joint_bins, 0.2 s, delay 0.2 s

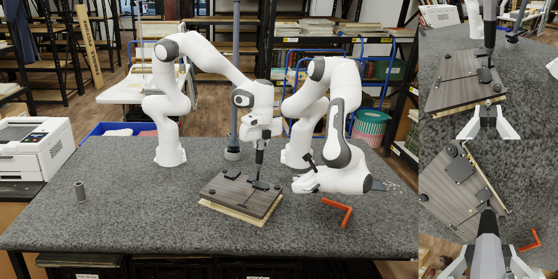R joints 1 6 58 126 -9 49 39, 350 100 259, 4 1 -100, -42 91 0, 32. L joints -13 28 12 114 37 96 29, 496 240 179, -66 -66 -36, -71 70 0, 2. Camera 1585 -92 879, -90 -3 -44, -3 100 0

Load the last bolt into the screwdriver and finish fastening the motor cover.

128 128 128 128 128 128 128 71 130 134 135 127 155 125 135 9
